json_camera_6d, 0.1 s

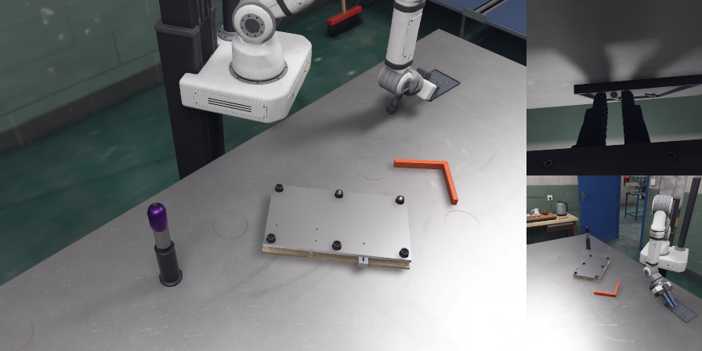R 498 -257 1497, 67 -1 74, -62 -55 55, 13. Base. Camera 1651, 0 -71 -71
{"arm": {"position": [0.498, -0.257, 1.497], "rotation": [-0.407, 0.832, 0.377, -0.623, -0.555, 0.551], "gripper": 0.013}, "base": [0.000, 0.000, 0.000]}

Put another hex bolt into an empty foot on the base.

{"arm": {"position": [0.498, -0.257, 1.497], "rotation": [-0.408, 0.832, 0.377, -0.623, -0.555, 0.551], "gripper": 0.009}, "base": [0.000, 0.000, 0.000]}
